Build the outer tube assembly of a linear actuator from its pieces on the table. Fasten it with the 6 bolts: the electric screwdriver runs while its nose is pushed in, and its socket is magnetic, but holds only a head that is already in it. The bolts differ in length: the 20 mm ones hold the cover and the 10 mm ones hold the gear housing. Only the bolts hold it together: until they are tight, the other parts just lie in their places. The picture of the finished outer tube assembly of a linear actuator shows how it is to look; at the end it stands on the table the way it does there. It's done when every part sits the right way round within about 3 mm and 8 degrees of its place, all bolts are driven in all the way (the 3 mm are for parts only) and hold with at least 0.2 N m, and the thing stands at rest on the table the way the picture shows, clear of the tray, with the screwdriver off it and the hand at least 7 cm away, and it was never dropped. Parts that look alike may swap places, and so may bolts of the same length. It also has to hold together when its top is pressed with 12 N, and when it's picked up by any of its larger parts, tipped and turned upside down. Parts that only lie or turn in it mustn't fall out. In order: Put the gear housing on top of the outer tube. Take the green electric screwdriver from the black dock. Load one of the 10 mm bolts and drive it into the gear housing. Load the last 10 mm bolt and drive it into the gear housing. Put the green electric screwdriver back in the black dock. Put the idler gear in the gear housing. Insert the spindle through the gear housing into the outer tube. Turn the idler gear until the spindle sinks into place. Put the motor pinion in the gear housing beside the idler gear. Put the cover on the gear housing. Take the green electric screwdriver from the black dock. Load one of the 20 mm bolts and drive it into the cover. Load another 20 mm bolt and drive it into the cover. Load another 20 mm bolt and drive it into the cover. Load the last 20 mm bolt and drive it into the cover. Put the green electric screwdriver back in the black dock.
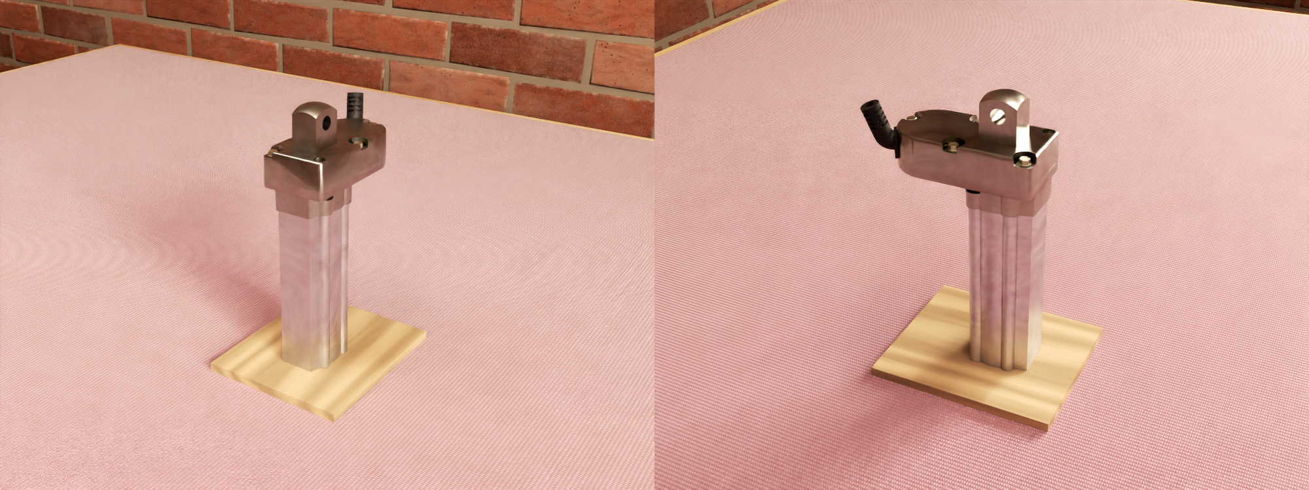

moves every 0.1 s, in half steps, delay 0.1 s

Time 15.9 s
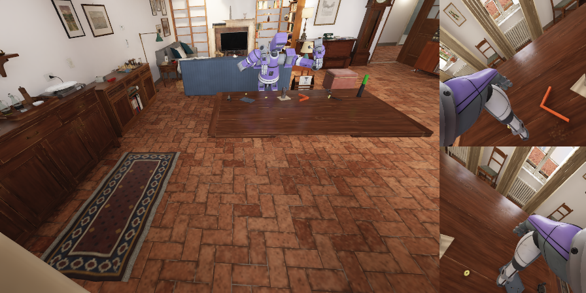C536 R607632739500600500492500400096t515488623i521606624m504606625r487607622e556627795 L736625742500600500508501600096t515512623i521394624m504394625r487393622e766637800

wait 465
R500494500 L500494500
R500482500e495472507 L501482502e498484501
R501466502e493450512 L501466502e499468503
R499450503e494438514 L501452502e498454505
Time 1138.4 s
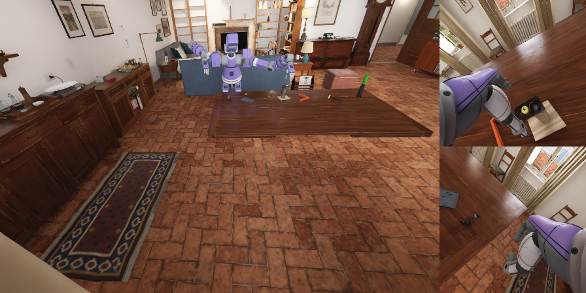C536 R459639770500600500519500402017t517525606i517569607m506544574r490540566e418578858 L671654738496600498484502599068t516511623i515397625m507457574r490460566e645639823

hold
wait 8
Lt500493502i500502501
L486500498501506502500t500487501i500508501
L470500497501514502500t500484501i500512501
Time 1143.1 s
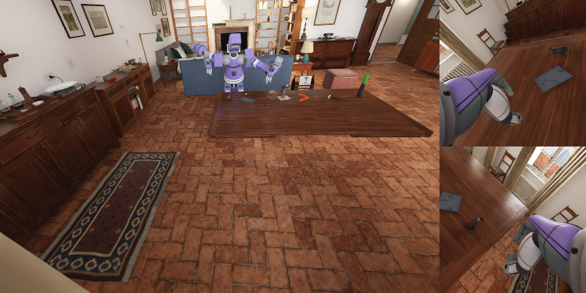C536 R467639769500600500519500402017t517525606i517569607m506544574r490540566e426578858 L618656730494600505569500572029t515484624i515423625m507457574r490460566e638646804

B500522500
B501524500
B501525500
B501527500
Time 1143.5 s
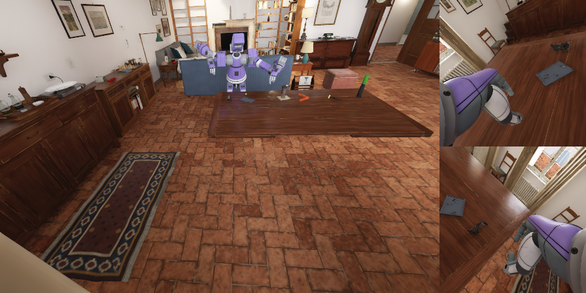C536 R477639768500600500519500402017t517525606i517569607m506544574r490540566e435578857 L628656729494600505569500572029t515484624i515423625m507457574r490460566e647646804

B500528500
L500500500 B500530500
B501531500
B501533500
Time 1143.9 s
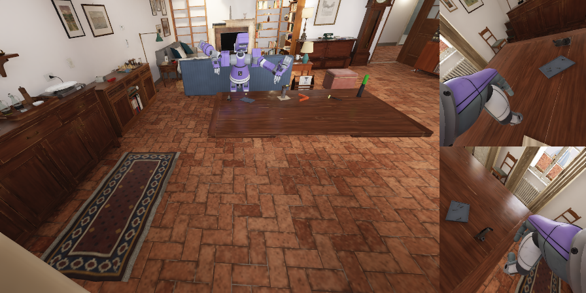C536 R489639767500600500519500402017t517525606i517569607m506544574r490540566e447578856 L640656728494600505569500572029t515484624i515423625m507457574r490460566e659646803

B501533501
B501535501
B501536500
B501537500
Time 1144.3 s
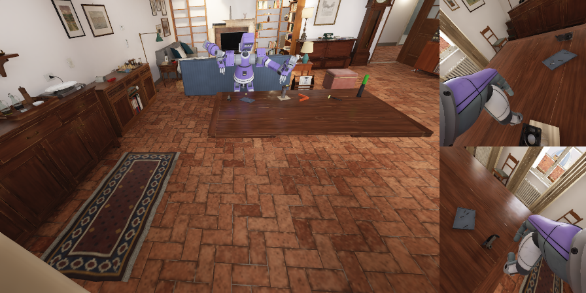C536 R503639766500600500520500402017t517525606i517569607m506544574r490540566e462578854 L654656727494600505569500573029t515484624i515423625m507457574r490460566e674646801

B500538500
B500539500
B501539500
B501540500
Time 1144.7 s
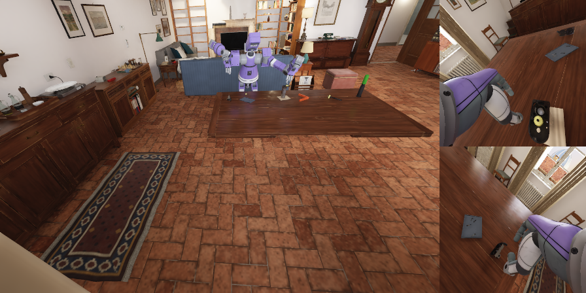C536 R519639765500600500519500402017t517525606i517569607m506544574r490540566e478578853 L671656726494600505569500572029t515484624i515423625m507457574r490460566e690646800

B501540500
B501541500
B501541500
B501542500
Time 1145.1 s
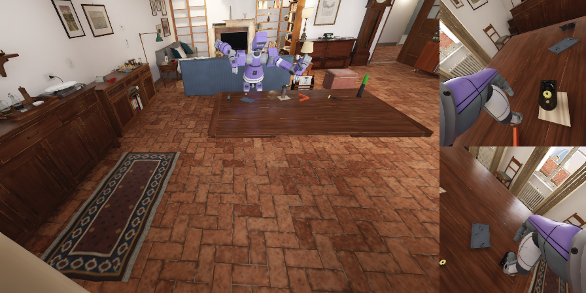C536 R537639763500600500520500402017t517525606i517569607m506544574r490540566e495578852 L688656724494600505569500573029t515484624i515423625m507457574r490460566e707646799

B501541500
B501541500
B501541500
B501542500
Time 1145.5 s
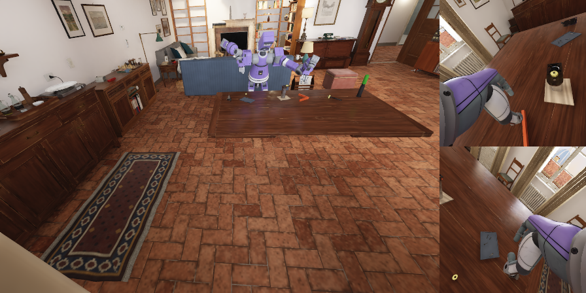C536 R554639761500600500520500402017t517525606i517569607m506544574r490540566e513578850 L705656722494600505569500573029t515484624i515423625m507457574r490460566e725646797

B501541501
B501541501
B501540500
B500539500
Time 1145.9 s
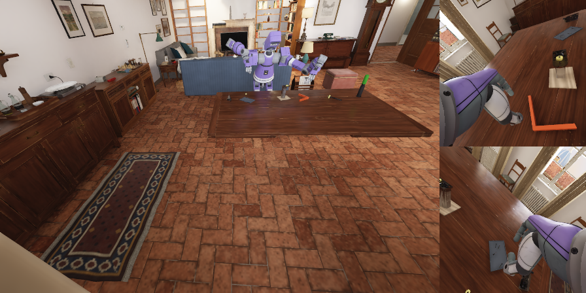C536 R572639760500600500520500402017t517525606i517569607m506544574r490540566e530578848 L723656721494600505569500573029t515484624i515423625m507457574r490460566e743646796

B500538500
B501537500
B501537500
B501536500
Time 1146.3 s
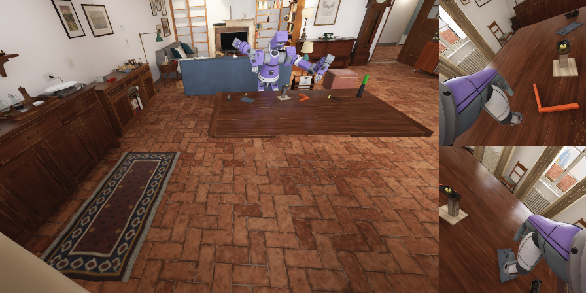C536 R589639759500600500520500402017t517525606i517569607m506544574r490540566e547578847 L740656720494600505569500573029t515484624i515423625m507457574r490460566e759646794

B501536500
B501534500
B501532500
B500530500
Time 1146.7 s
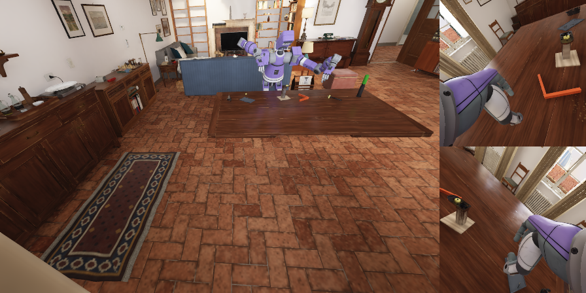C536 R604639757500600500520500402017t517525606i517569607m506544574r490540566e562578846 L755656718494600505569500573029t515484624i515423625m507457574r490460566e774646793

B500529500
B501528500
B501527500
B500525500
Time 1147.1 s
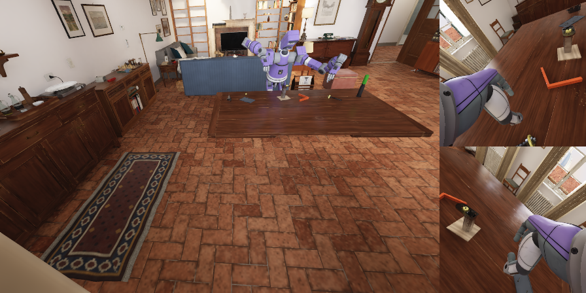C536 R615639756500600500520500402017t517525606i517569607m506544574r490540566e575578845 L766656718494600505569500573029t515484624i515423625m507457574r490460566e787646792

B500523500
B501522500
B501520501
B500519501
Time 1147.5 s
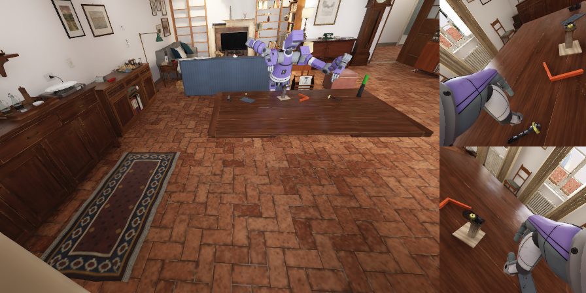C536 R626639756500600500520500402017t517525606i517569607m506544574r490540566e585578844 L777656717494600505569500573029t515484624i515423625m507457574r490460566e797646791

B500517500
B500514499
B500512500
B500510500
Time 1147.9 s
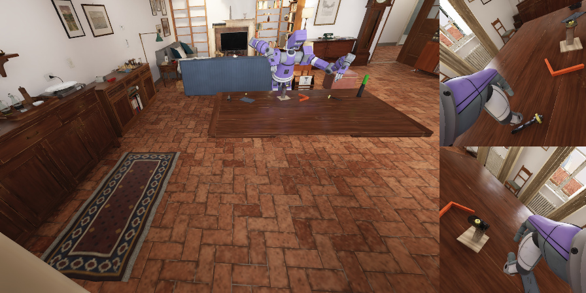C536 R634639755500600500520500402017t517525606i517569607m506544574r490540566e592578843 L785656716494600505569500573029t515484624i515423625m507457574r490460566e804646791

B501509500
B501507500
B500504500
B500502500
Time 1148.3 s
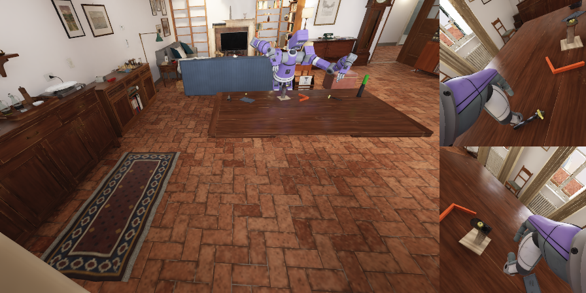C536 R638639754500600500520500402017t517525606i517569607m506544574r490540566e596578843 L789656716494600505569500573029t515484624i515423625m507457574r490460566e808646790

hold
hold
hold
hold
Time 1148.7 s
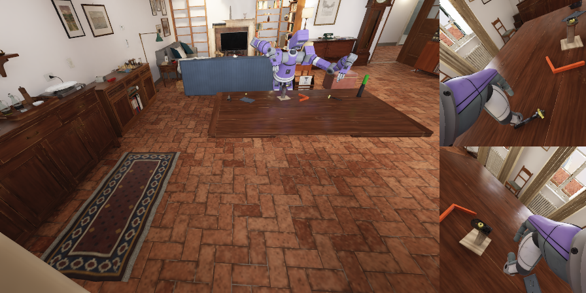C536 R638639754500600500520500402017t517525606i517569607m506544574r490540566e597578843 L790656715494600505569500573029t515484624i515423625m507457574r490460566e809646790

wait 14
L500504500
L497518499
L496534500
L495554498500502500500
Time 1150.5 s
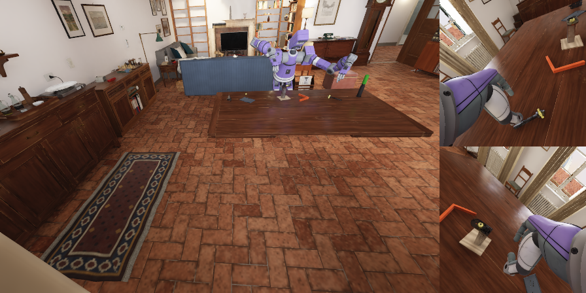C536 R638639754500600500520500402017t517525606i517569607m506544574r490540566e597578843 L789657715494600505569500573029t515484624i515423625m507457574r490460566e809647791

L494572496
L491586495500502500500
L492586497500502500500
L491584500
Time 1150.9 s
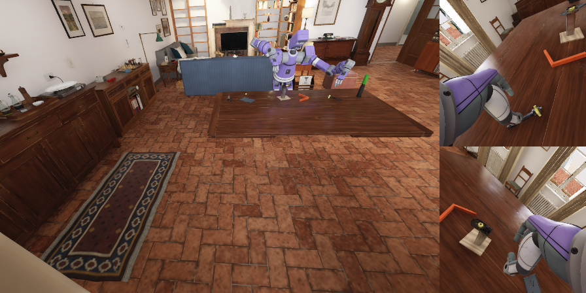C536 R638639754500600500520500402017t517525606i517569607m506544574r490540566e597578843 L788672715494600505570500572029t515484624i515423625m507457574r490460566e808654794

L495572503500502500500
L497556504
L499538503
L498518501
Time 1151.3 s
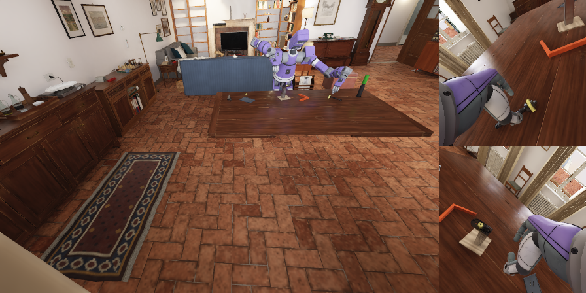C536 R638639754500600500520500402017t517525606i517569607m506544574r490540566e597578843 L787687715494600506571500571029t515484624i515423625m507457574r490460566e807661797

hold
hold
hold
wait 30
L497510504
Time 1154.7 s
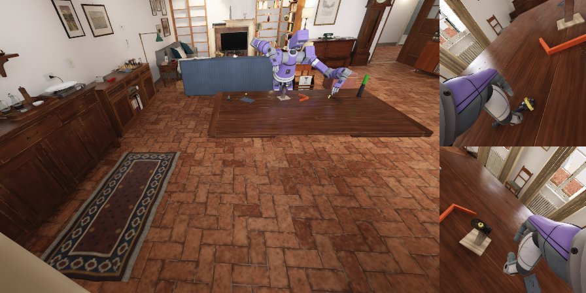C536 R638639754500600500520500402017t517525606i517569607m506544574r490540566e597578843 L787689715494600506571500571029t515484624i515423625m507457574r490460566e807661798

L492524511
L489538514502498499500
L490544512
L493540508
